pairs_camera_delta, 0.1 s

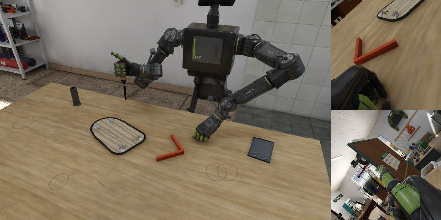R -242 -190 1055, -59 34 -73, -79 -43 44, 0, tips 66 95 80, 21 32 67, 6 29 60, -11 27 59, -29 44 73. L 177 145 1137, -7 77 64, 86 -27 42, 2, tips 17 -35 105, 19 -60 107, 7 -44 74, -10 -40 66, -21 -39 59. Base. Camera 728, 0 -84 -54

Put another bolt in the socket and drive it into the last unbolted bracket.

R: position x=-1 y=-2 z=-1 rotation rx=+0.1 ry=+0.1 rz=-0.1 thumb thumb_x=-2 thumb_y=+0 thumb_z=+1 index index_x=+0 index_y=+1 index_z=-4 middle middle_x=+0 middle_y=+3 middle_z=-1 ring ring_x=-1 ring_y=+3 ring_z=-4 little little_x=+0 little_y=+0 little_z=-1 | L: position x=+0 y=+2 z=+1 rotation rx=+0.1 ry=+0.1 rz=+0.0 grip=+1 thumb thumb_x=+0 thumb_y=+1 thumb_z=+2 index index_x=-1 index_y=-1 index_z=+2 middle middle_x=+0 middle_y=+0 middle_z=+0 ring ring_x=+0 ring_y=+0 ring_z=+0 little little_x=+0 little_y=+0 little_z=-1 | base forward=+0 left=+0 turn_left=+0.0
